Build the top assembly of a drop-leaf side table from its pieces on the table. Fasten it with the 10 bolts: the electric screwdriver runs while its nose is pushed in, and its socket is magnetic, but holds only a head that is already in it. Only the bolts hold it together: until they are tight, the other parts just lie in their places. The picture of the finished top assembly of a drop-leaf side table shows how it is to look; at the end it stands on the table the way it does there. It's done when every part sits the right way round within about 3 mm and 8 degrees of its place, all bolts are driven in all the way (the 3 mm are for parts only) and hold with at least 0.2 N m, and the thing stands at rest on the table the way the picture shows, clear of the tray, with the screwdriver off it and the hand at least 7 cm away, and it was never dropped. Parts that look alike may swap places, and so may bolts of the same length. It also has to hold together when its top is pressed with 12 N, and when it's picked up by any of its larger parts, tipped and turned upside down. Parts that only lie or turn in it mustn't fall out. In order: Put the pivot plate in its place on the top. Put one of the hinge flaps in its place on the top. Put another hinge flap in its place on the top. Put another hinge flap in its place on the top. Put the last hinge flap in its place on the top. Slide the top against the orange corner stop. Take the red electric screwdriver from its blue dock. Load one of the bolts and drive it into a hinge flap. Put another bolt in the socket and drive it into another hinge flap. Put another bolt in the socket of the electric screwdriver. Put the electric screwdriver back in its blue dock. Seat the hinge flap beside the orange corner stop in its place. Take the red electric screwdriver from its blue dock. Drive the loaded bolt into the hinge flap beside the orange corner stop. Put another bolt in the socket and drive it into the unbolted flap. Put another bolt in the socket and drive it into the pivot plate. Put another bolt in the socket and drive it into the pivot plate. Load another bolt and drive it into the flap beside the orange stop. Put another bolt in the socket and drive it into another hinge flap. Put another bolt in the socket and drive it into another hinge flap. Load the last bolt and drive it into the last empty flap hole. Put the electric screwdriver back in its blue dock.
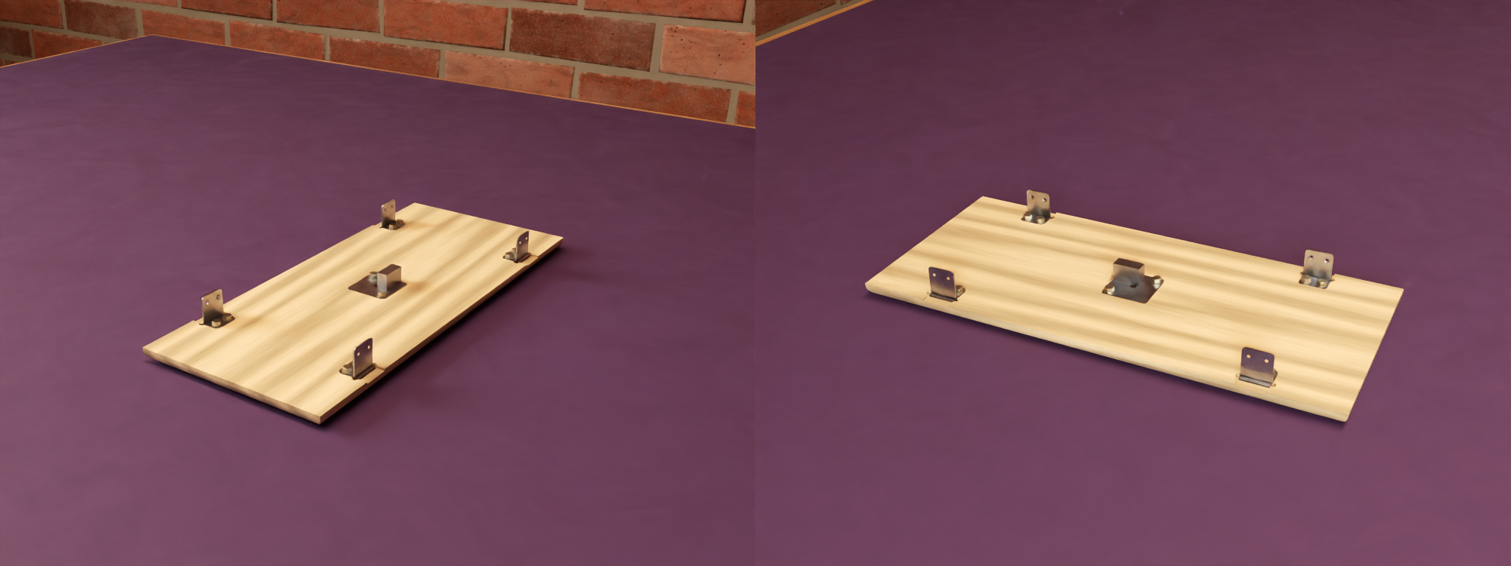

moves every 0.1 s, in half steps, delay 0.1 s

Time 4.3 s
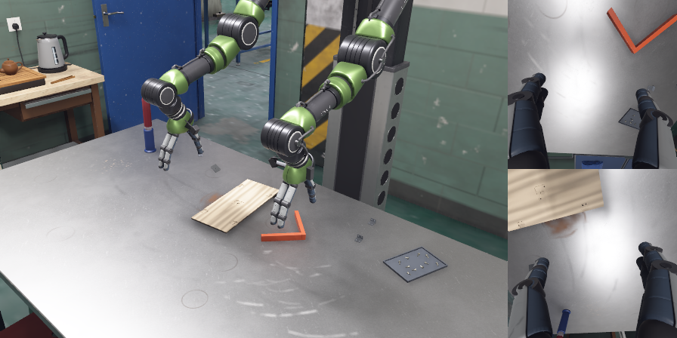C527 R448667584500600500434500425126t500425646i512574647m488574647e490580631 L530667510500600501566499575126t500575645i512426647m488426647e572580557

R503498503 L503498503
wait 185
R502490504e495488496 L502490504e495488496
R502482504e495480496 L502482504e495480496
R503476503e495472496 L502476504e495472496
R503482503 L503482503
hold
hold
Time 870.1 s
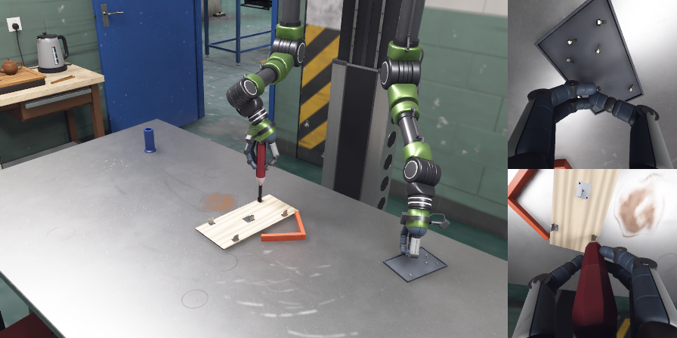C527 R510675588500600500411500545019t500482644i512518646m488518645e533605672 L610707516495600499486498401000t500504628i512497630m488496631e613604605

hold
hold
hold
L499498502
R502510504 L490498505496506502500
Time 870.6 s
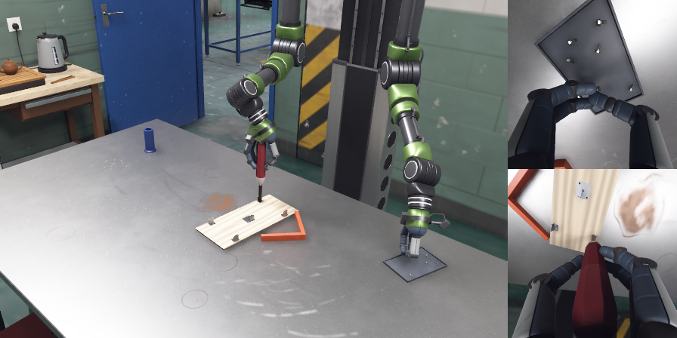C527 R510675588500600500411500545019t500482644i512518646m488518645e533605672 L610707516495600499486498401000t500504628i512497630m488496631e613604605

R502506504 L481498510493512502500
R501502498503500500500 L471498515490520505500
R501498493508500499500 L466496518486526507500
R500498482517500499500 L461496522484532507500
R499500467525500498500 L456496523481536507500
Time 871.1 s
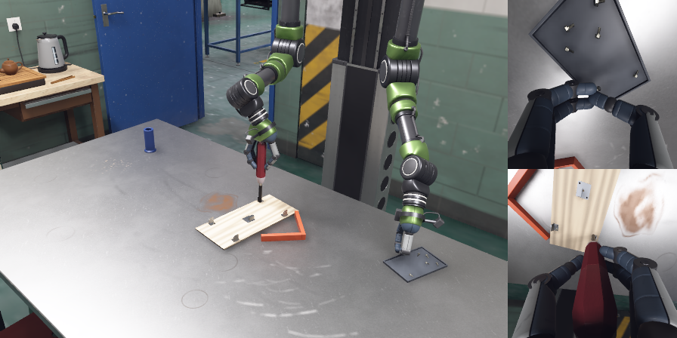C527 R510674587500600502411499545019t500482644i512518646m488518645e532605671 L606706518492599494476492403000t500504628i512497630m488496631e613604608

R497506458534500497500 L451494527479540509500
R496510449541500498500 L448494527478544510500
R497512448542500497500 L443494533475548510500
R499514449541500498500 L436494535471554512500
R499514455538502498500 L429492537470558514500
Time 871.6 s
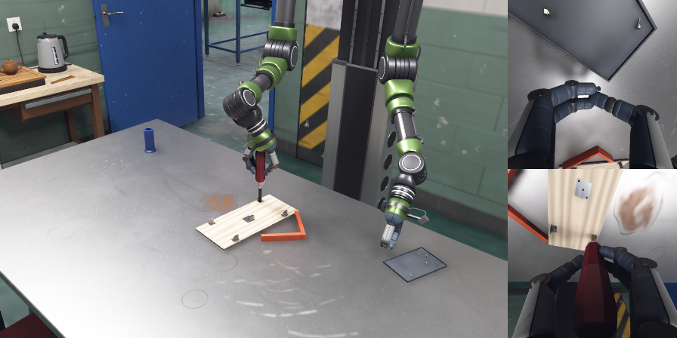C527 R509675579502597526410490543019t500482644i512518646m488518645e525603653 L596706523483597484450477417000t500504628i512497630m488496631e613603614

R500516460534502500500 L424492537466562515500
R500512469528500498500 L419490539466566515500
R501508474523500498500 L417492542464568517500
R501496480517500499500 L414492545464570517500
R500484484511500499500 L414492545464572517500
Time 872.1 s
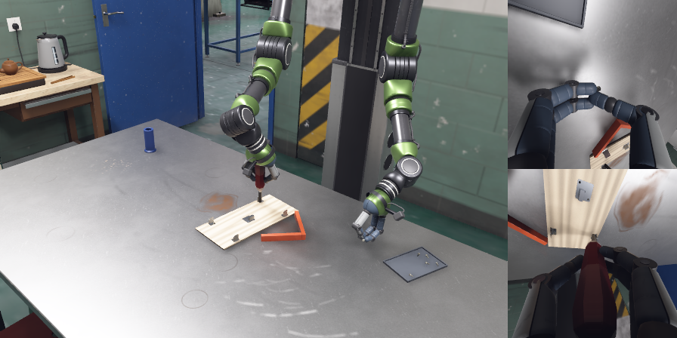C527 R509677571503589546410482540019t500482644i512518646m488518645e518596631 L580704530465590474424456452000t500504628i512497630m488496631e614602616

R503464481503504497500 L413492547463572516500
R506450474495510490500m500486495 L413494547463572516500
R516442456486520483500 L411494545464572517500
R526440438479530472500 L411494545466572516500
R537446416470540461500 L415492541469570515500i500501499
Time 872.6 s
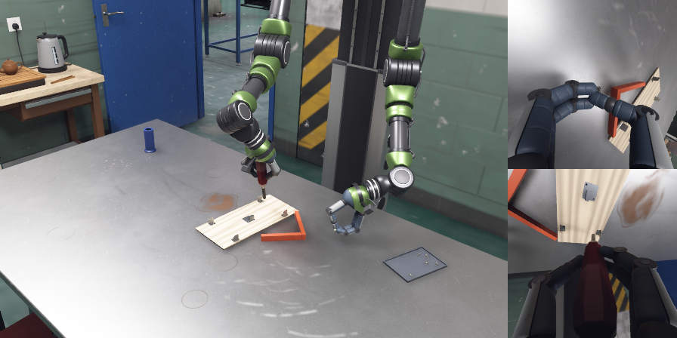C527 R511670566511589545412487546019t500482644i512518646m488518645e517594627 L561703539443578475418442505000t500504628i512497630m488496631e615604609

R545454401464548453500 L421490538470566514500t500498499i500502499
R545464401462550455500 L430486533474556512500t500497499m500503498
R541472412467546459500 L440482527478546510500t500498499
R532480435475534468500 L455482519485532505500i500501499
R522490459483522480500 L468482512492520503500t500500501i500500499m500501499
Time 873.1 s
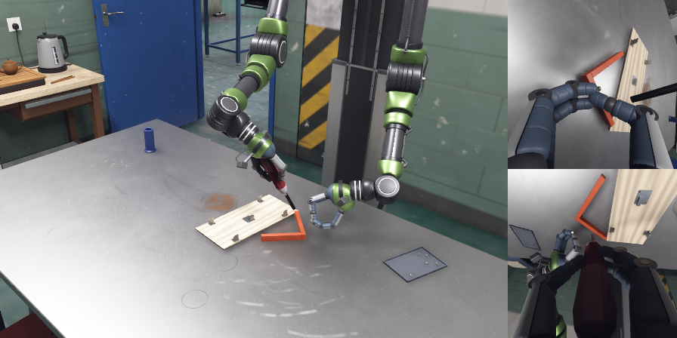C527 R520662547546587517431523569019t500482644i512518646m488518645e514593627 L546700545429569486433441546000t500504628i512497630m488496630e614605598

R513496479489512488500 L482486509496512502500t500499500
L492492503t500498499i500501499m500503499
R504498498
L499498502
hold
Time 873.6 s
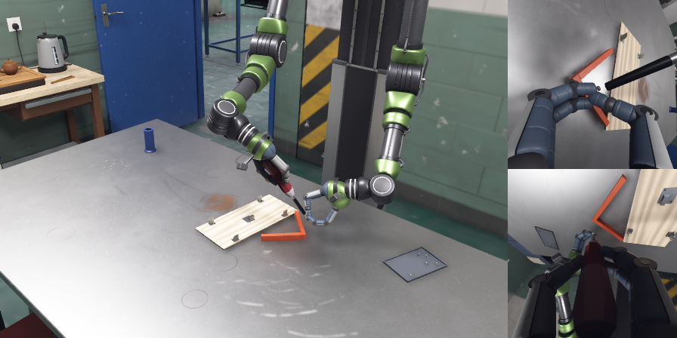C527 R522662542553584508439532572019t500482644i512518646m488518645e513593626 L543698546428568489437442552000t500503628i512497630m488496631e614605596

Li500502499
R500496503
hold
L502498501
hold
hold
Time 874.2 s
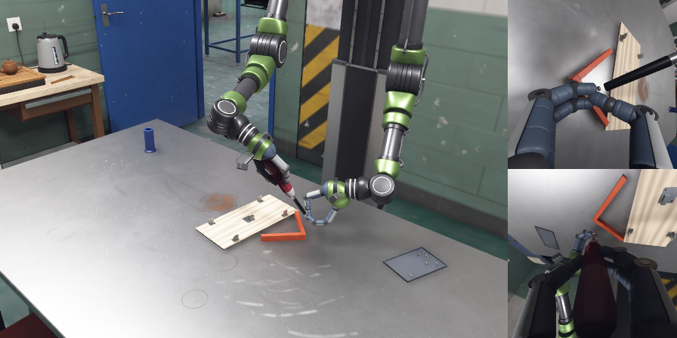C527 R522662542553584508439532572019t500482644i512518646m488518645e513593627 L543698546428568489438442552000t500503628i512497630m488496631e614605596

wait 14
Rm500485495
hold
hold
hold
hold
hold
hold
hold
hold
hold
hold
hold
hold
hold
L500498503
L500496503
Ri500483493 L499494504
L499492504
L499492504
hold
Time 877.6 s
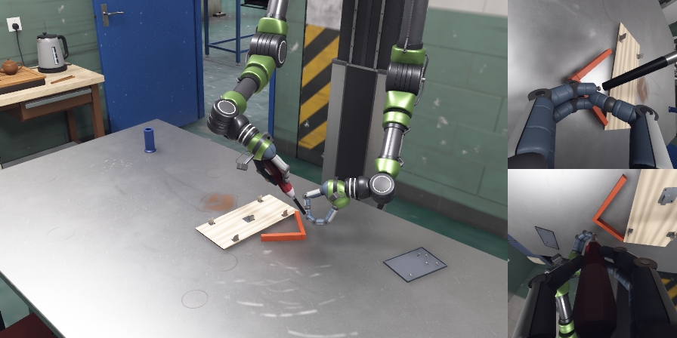C527 R522662542553584508439532572019t500482644i512519646m488518646e513593627 L543697546428568490438442552000t500503628i512497630m488496631e614605597

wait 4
L500498503
Rm500485494
hold
Lt500500501i500501500m500501499
hold
Lt500498499i500502499m500503498
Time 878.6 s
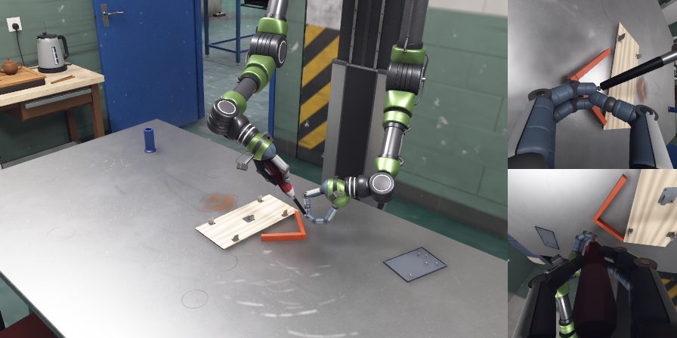C527 R522662542553584508439532572019t500482644i512519646m488518646e513593627 L543697547428568490438442552000t500504629i512497631m488496631e614605597

Lm500504498
hold
Lt500501501i500499500m500500499
hold
Lm500501499
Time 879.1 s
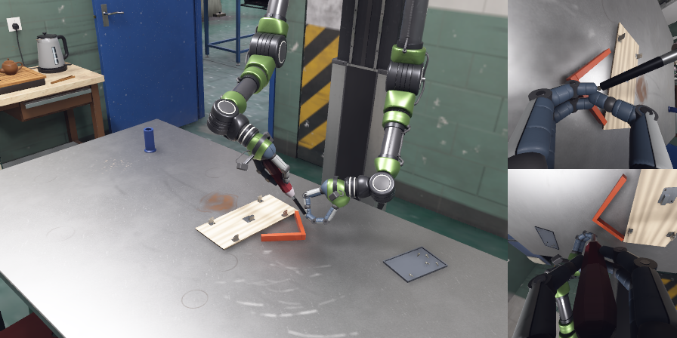C527 R522662542553584508439532572019t500482644i512519646m488518646e513593627 L543697547428568490438442552000t500504629i512497631m488496631e614605597

Lt500497498i500503498m500504498
Lt500499499i500501499m500502499
Lt500496498i500503498m500505498
Lt500498499m500504499
hold
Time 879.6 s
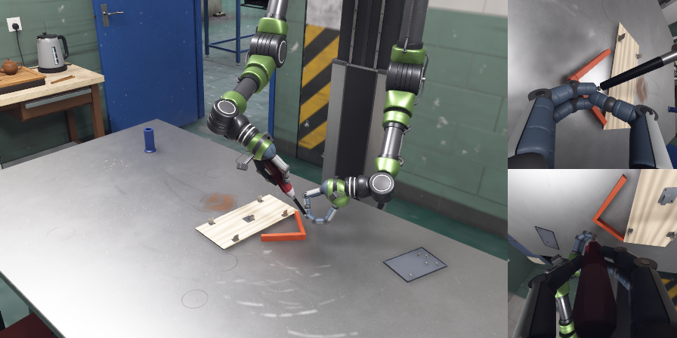C527 R522662542553584508439532572019t500482644i512519646m488518646e513593627 L543697547428568489438442552000t500503628i512497630m488496630e614605597

Lt500501501i500499500m500500499
hold
hold
Li500501499
Lt500499499m500502499
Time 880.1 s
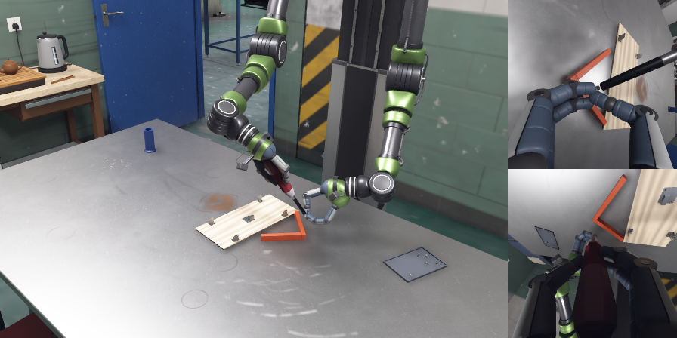C527 R522662542553584508439532572019t500482644i512519646m488518646e513593627 L543697547428568490438442552000t500504629i512496631m488496631e614605597

Li500502499
Lt500495497i500505498m500506498
Lt500497498i500504498m500505498
Lt500498499i500502499m500504499
Lt500501501i500499500m500499500
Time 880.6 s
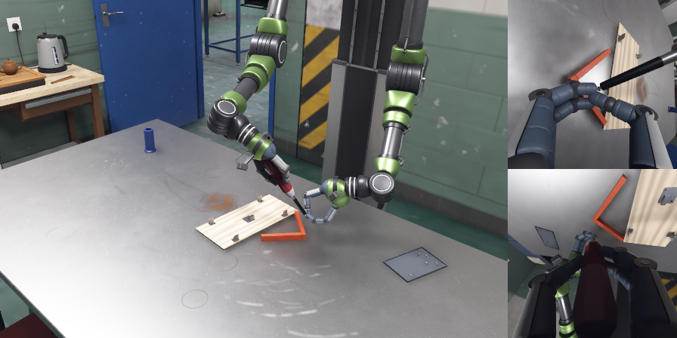C527 R522662542553584508439532572019t500482644i512519646m488518646e513593627 L543697547428568489438442552000t500503628i512497630m488497631e614605597

hold
R500498503
R503500503497498500500 Lt500497498i500503498m500504498
R505502504497496500500 Lt500500499i500501499m500501499
Lt500496498i500504498m500505498
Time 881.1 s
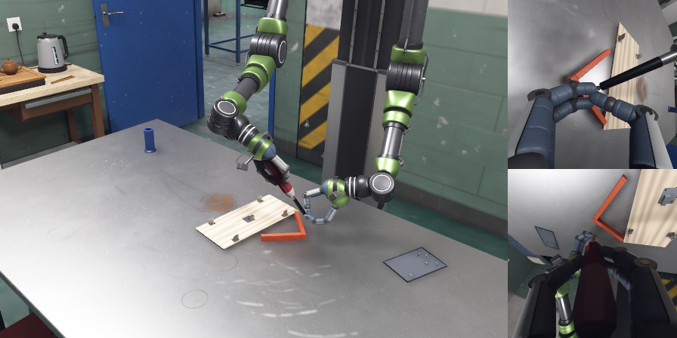C527 R522662542553584507438532572019t500482644i512519646m488518646e513593627 L543697547428568490438442552000t500503629i512496631m488496631e614605597

Lt500501500i500500499m500501499
R502498504 Lt500497499i500502499m500504498
hold
R499498504
R499498502 Lt500498499
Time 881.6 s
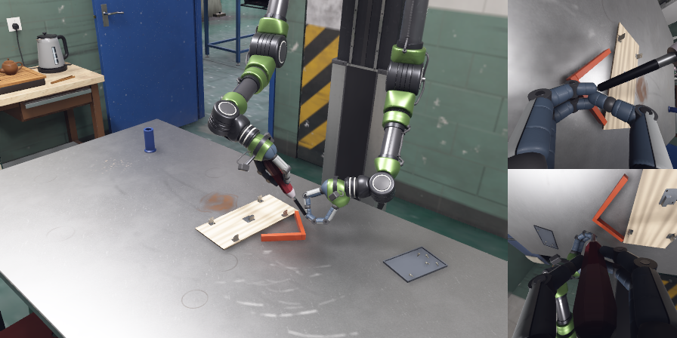C527 R523663543553585508437533571019t500482644i512519646m488518646e514593627 L543697547428568490438442552000t500503628i512497631m488497631e614605597

Lt500502501i500500499m500499500
R501498498
Lt500501501
R504496501 Lt500499499i500502499m500502499
R505496504 Lt500497498i500503498m500504498
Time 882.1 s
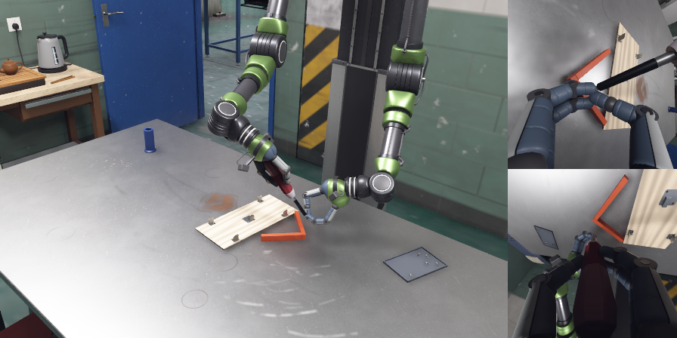C527 R523663542553585508437533571019t500482644i512519646m488518646e513593626 L543697547428568489438442552000t500504629i512496631m488496631e614605597

R503496505
R500498506 Li500503499
R498500506
hold
R497500500
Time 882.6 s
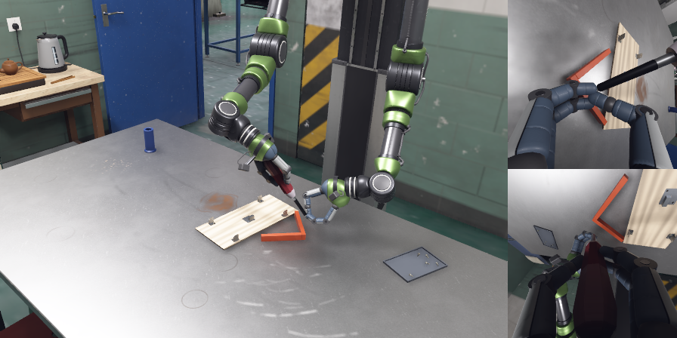C527 R523663543553585508437533571019t500482644i512519646m488518646e514593627 L543697547428568490438442552000t500503628i512497631m488497631e614605597

R498498499 Lt500501501i500500499m500500499
R501498498
R503496503m500484494
Lt500499499i500502499m500502499
R503498505 Lt500496498i500504498m500505498
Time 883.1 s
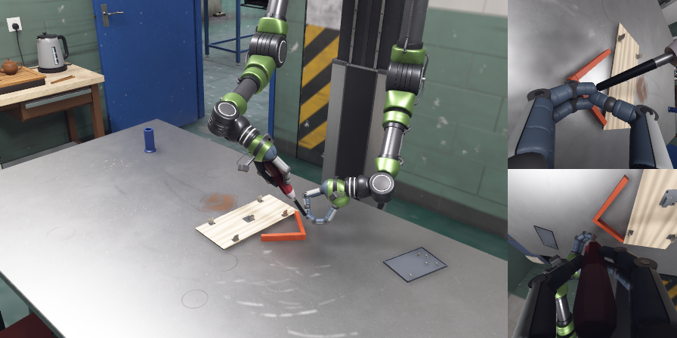C527 R523663542553585508437533571019t500482644i512519646m488517646e513593626 L543697547428568489438442552000t500504629i512496631m488496630e614605597

Lt500497499m500504499
Lt500500501i500501499m500501499
Lt500501501
Ri500483494 Lm500500499
Li500501499
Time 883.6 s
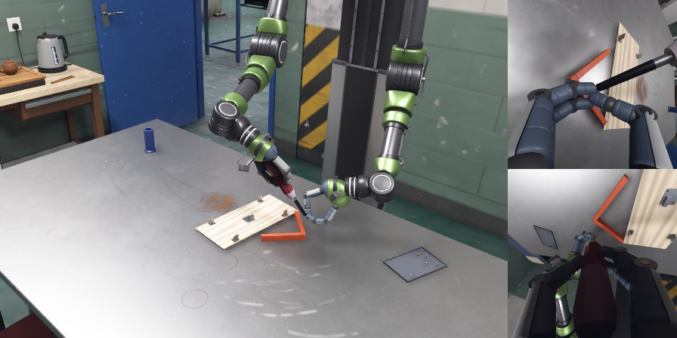C527 R523663542553585508437533571019t500482644i512519646m488517646e514593626 L543697547428568490438442552000t500503629i512496631m488496631e614605597

Lm500502499
Lt500500499
hold
Li500502499
Lt500498500m500502499
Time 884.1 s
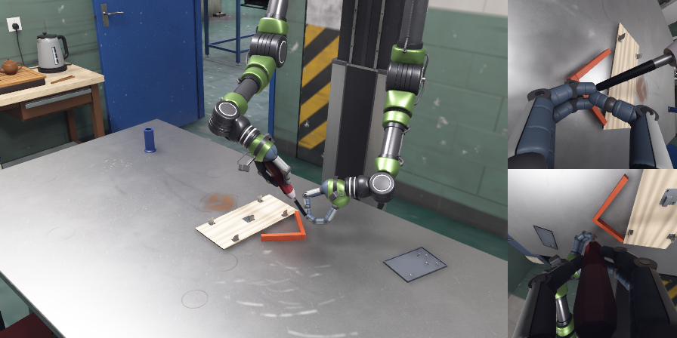C527 R523663543553585508437533571019t500482644i512519646m488517646e514593626 L543697547428568489438442552000t500504628i512496631m488496630e614605597

Lt500495498i500505498m500505498
hold
L502500501t500497498i500504497
L502502501t500496498
L503506503i500504497
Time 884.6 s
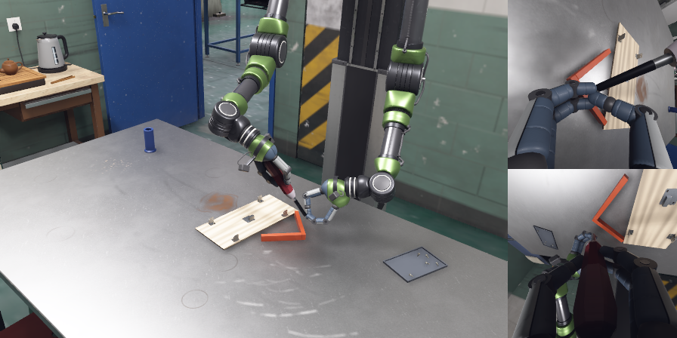C527 R523663543553585508437533571019t500482644i512519646m488517646e514593626 L543697547428568489438442552000t500503628i512497631m488497631e614605597

L506508502
L507510504
L510510503
L507508504
hold
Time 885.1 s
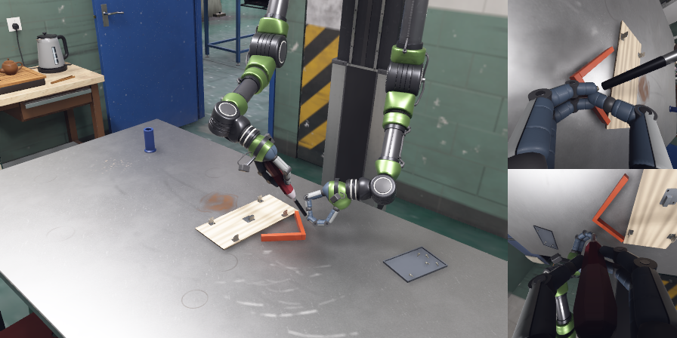C527 R523663543553585508437533571019t500482644i512519646m488518646e514593626 L544699547428568490438442552000t500503628i512497631m488497631e614605596

hold
L502500501
hold
L502500501
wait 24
Rm500484493
hold
hold
hold
hold
hold
hold
hold
Rt500518492
hold
hold
hold
hold
hold
hold
hold
hold
L499498502
L497494503
L495490503
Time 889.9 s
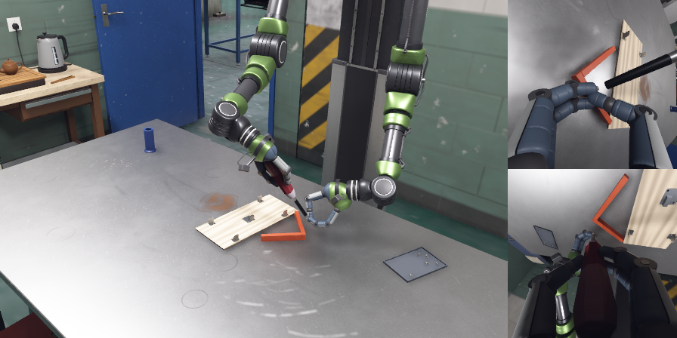C527 R523663543553585508437533571019t500482644i512519646m488517645e514593626 L544700547428568490438442552000t500503628i512497631m488497631e613605595

L495484503
L496486502
L497488503
hold
hold
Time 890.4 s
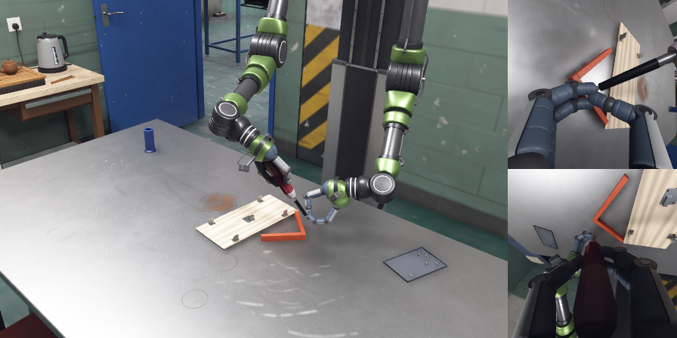C527 R523663543553585508437533571019t500482644i512519646m488517645e514593626 L543697547428568489437442552000t500503628i512497631m488497631e614605597

hold
hold
hold
L502500501
hold
hold
hold
hold
hold
hold
hold
hold
hold
hold
hold
hold
hold
hold
hold
hold
hold
hold
Ri500482493
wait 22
Rt500518493
hold
hold
hold
hold
hold
hold
hold
hold
hold
hold
hold
hold
hold
hold
hold
hold
hold
hold
hold
hold
R500498503
R502500501
R503500503
hold
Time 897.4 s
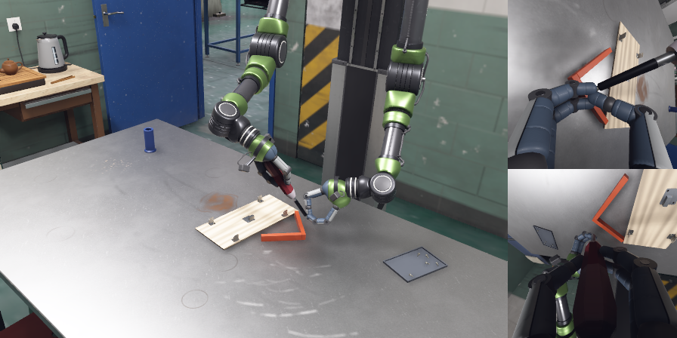C527 R523663543553585508437533571019t500482645i512518646m488517645e514593626 L543697547428568489438442552000t500503628i512497631m488497631e614605597

R502498504
hold
R499500504
hold
R499500502
R500498500
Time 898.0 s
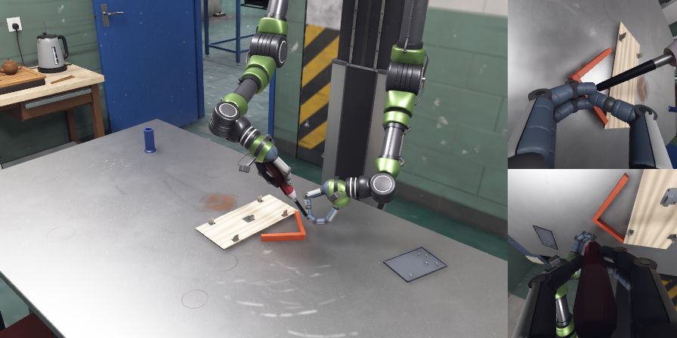C527 R523664543553585508437533571019t500482645i512518646m488517645e514593626 L543698547428568490438442552000t500503628i512497631m488497631e614605597

R501498498i500483493
R503496500
R503496503
R503496505
R502498507
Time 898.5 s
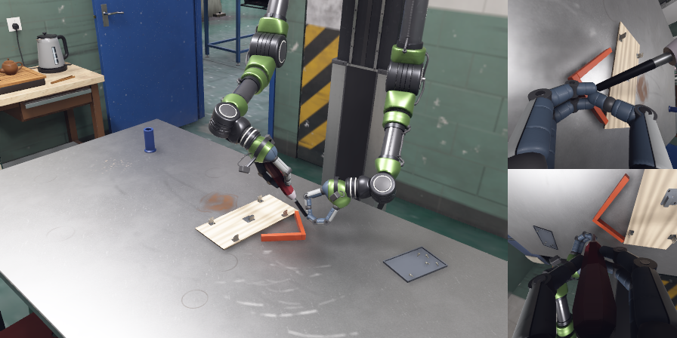C527 R523664542553584508437533571019t500482645i512518646m488517645e513593626 L543698547428568490438442552000t500503628i512497631m488497631e614605597

R500498506
R497498503
hold
R498500499
R500498500497496500500
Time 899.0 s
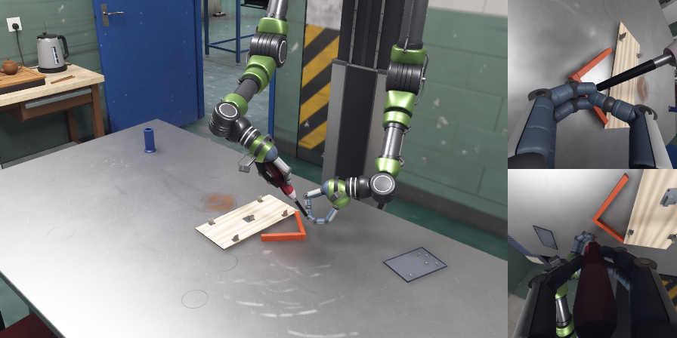C527 R523664543553585508437533571019t500482645i512518646m488517645e514593626 L543698547428568490438442552000t500503628i512497631m488497631e614605597

R502496501493488499500
R503496503488480498500
R503496503484474497500
R502496504486478498500
R500496506497498500500
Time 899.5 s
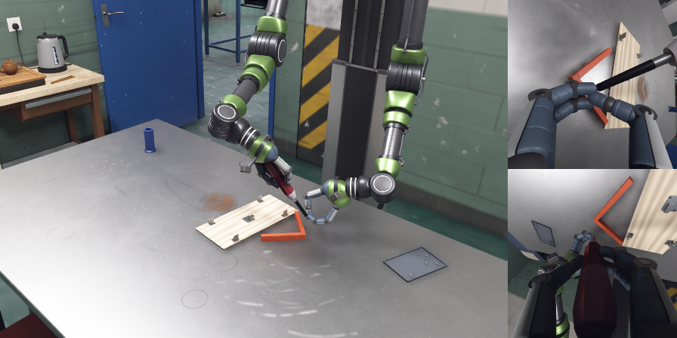C527 R523664543553584508432537563019t500482645i512518646m488517645e512592624 L543698547428568490438442552000t500503628i512496631m488497631e614605597

R499498504510518501500
R497498503519530503500
R499498502523536504500
R500498500525538505500 Lt500503501i500499500m500499500
R501498498519532503500
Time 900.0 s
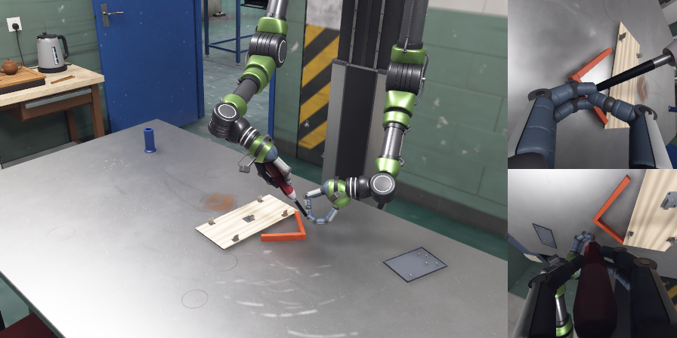C527 R523664543553584508437533570019t500482645i512518646m488517645e513593626 L543697547428568490438442552000t500503628i512497631m488497631e614605597

R503496500507512501500 Lt500502501
R504496501496494499500 L502498501t500499500i500502499m500501499
R503498503 Lt500498499i500503498m500502498
Lt500495497i500505497m500506497
R502500504497496500500 Lt500495497i500505497
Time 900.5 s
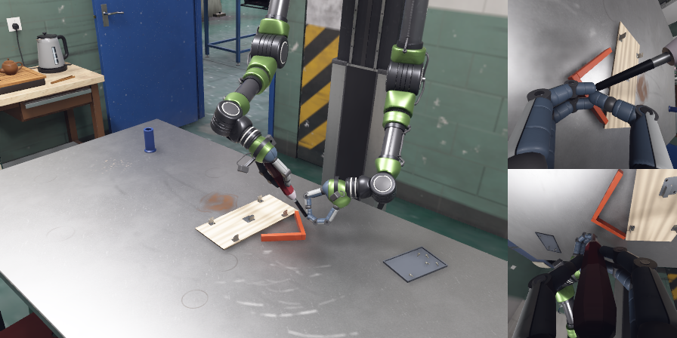C527 R523664542553585508443528577019t500482645i512518646m488517645e515594628 L544697547428568489438442552000t500504629i512496631m488496631e614605597

Lt500497499i500504498m500504499
Lt500498499
hold
R500498503 Li500503498
hold
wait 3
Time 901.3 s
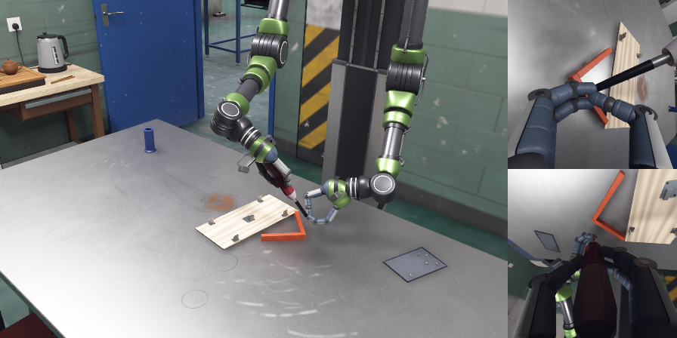C527 R523664542553585508442529576019t500482645i512518646m488517645e514594628 L544698547428568490438442552000t500503629i512496631m488497631e614605597

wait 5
Rt500519492 Lm500503498
hold
L502500501t500499499
Li500502499m500502499
L503502503t500499500
L505506504
L507508504
L509512505
L509512505
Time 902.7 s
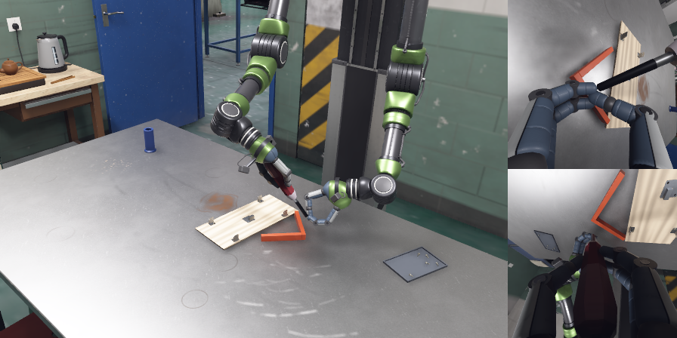C527 R524664543553585508442529576019t500482645i512518646m488517645e514594628 L544699547428568489438442552000t500503629i512497631m488497631e614605597

Lt500502500i500499499m500499499
L502504501
hold
Lt500499500
Li500501500m500501499
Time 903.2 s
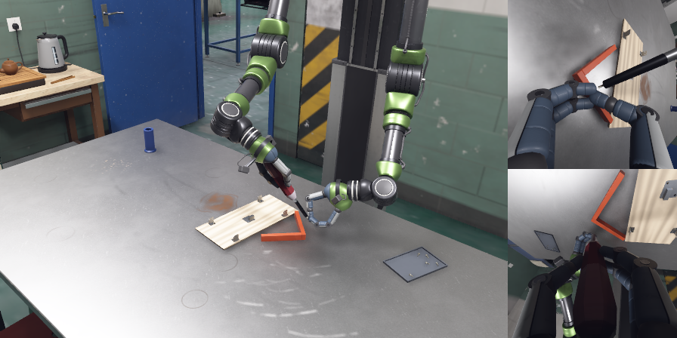C527 R524664542553585508442529576019t500482645i512518646m488517645e514594628 L545700547428568490438442552000t500505629i512496630m488496631e613605595

Li500501500
Lm500501500
Lt500501500
hold
hold
hold
Lt500499500
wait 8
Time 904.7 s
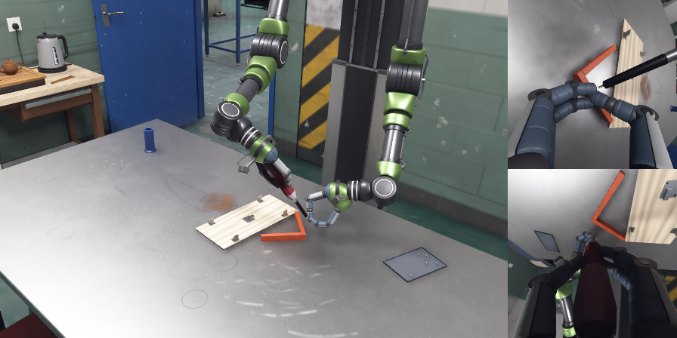C527 R524664542553585508442529576019t500482645i512518646m488517645e514594628 L545700547428568490438442552000t500504629i512497630m488496631e613605595

hold
hold
hold
hold
hold
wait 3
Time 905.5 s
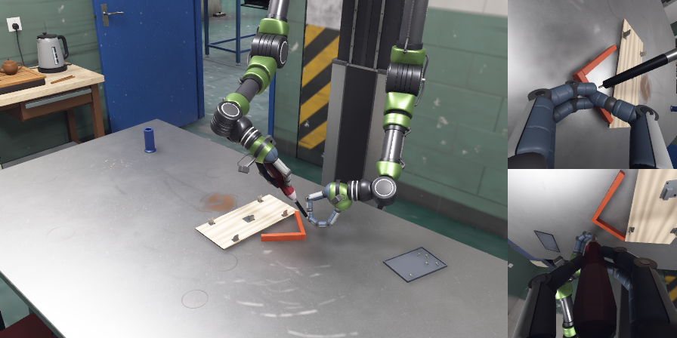C527 R524664542553585508442529576019t500482645i512518646m488517645e514594628 L545700547428568490438442552000t500504629i512497630m488496631e613605595

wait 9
Li500499500
R497494503 L508502499501498498500t500502500i500498500m500499499
R493490505 L520504496503496497500t500501500i500499500
R487484512499502507500 L539508488505490491500t500509501i500492501m500492500
R478480523498504514500 L558508481506484487500t500505500i500497500m500497500
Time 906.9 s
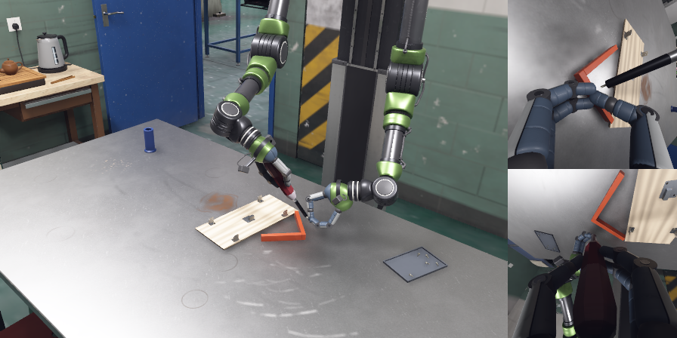C527 R523664543553585508442529576019t500482645i512518646m488517645e514594628 L546701547428569489437442551000t500505629i512496630m488496630e613605595

R465482541498506524500 L578506470510478479500t500507500i500493500m500494500
R452486556496510536500 L596504461514472475500t500501500i500498500m500498500
R442490571495512546500 L607504455516468472500t500502500i500497500m500497500
R434494580494514553500 L614506450516464469500t500500501i500499500m500499500
R434496583496514554500 L615506448517464467500
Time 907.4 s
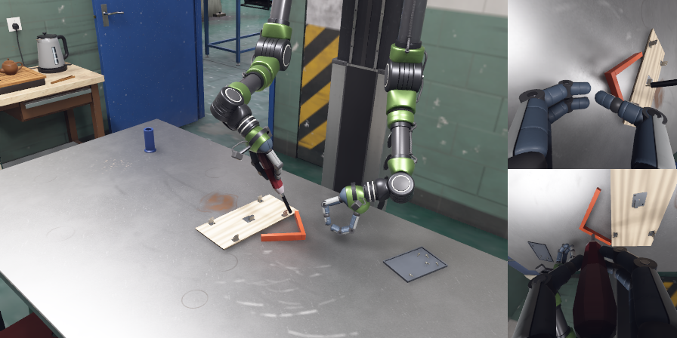C527 R516662550537593504441520578019t500482645i512518646m488517645e519600640 L561702540439578485423448537005t500512629i512489630m488489631e614605601

R438500579496512551500 L618506445517464467500t500499500i500501500m500501500
R449506567498510543500 L619506444517464467500
R459512552498508533500 L623506442517464467500t500498499
R471518533499506523500 L623506442517464467500t500498499
R484520518 L622504443517464467500t500498499m500501500
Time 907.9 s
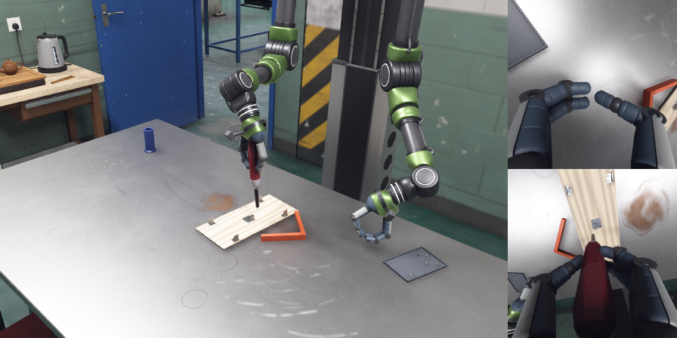C527 R503663564506600499444504583019t500482645i512518646m488517645e526604658 L585704529461591483408462511004t500511630i512490630m488490630e612605602

R494516508 L619504444516464466500
L619504447516466466500i500501500
L616506447517466467500t500499500
L615508448517466467500
L601512455516470472500m500501500
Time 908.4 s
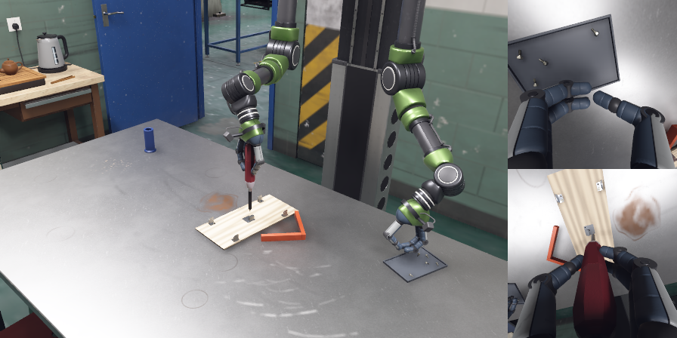C527 R501666566500600499445501583019t500482645i512518646m488517645e527604660 L609705518485598488403483485002t500509629i512490630m488491630e613605596

L585514465512474476500t500499500i500501500
L562516474507482482500
L540518484505488488500
L519514493t500499500i500501500m500501500
hold
